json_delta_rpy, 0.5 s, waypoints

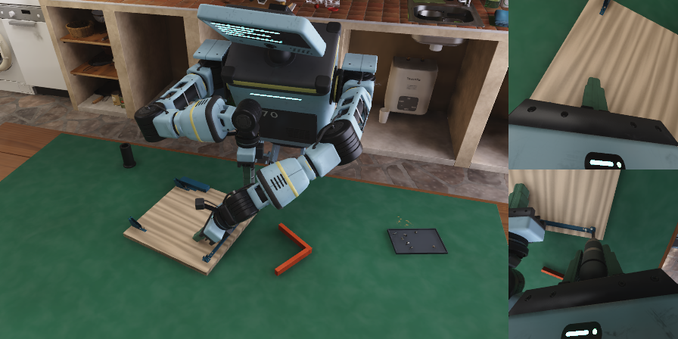R 424 -21 152, 0 0 -100, -98 -17 0, 35. L 586 -130 29, 0 -67 -74, -100 0 0, 0. Base. Camera 1317 261 889, -76 -23 -60, -27 96 -1

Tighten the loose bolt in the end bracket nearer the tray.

{"right": {"position": {"x": 0.5, "y": 0.0, "z": 30.0}, "rotation": {"roll": -0.3, "pitch": 0.1, "yaw": -0.4}, "grip": 0.23}, "left": {"position": {"x": -0.1, "y": 0.1, "z": -3.0}, "rotation": {"roll": 0.1, "pitch": 0.0, "yaw": 0.0}}}
